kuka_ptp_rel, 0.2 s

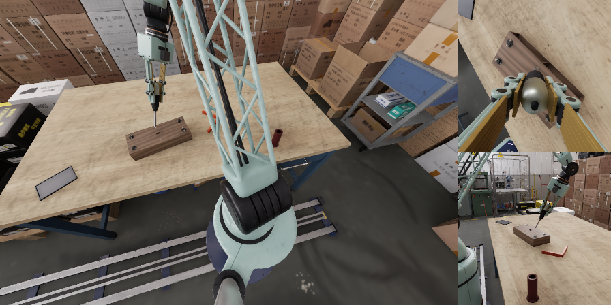R joints 32 31 105 28 64 -49, 653 -226 209, 0 48 -87, 0 -87 -48, 35. Torso joints 9. Base. Camera 17 148 668, 29 -49 -82, -86 -51 0

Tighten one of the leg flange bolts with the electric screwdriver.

GRIP(23.2)
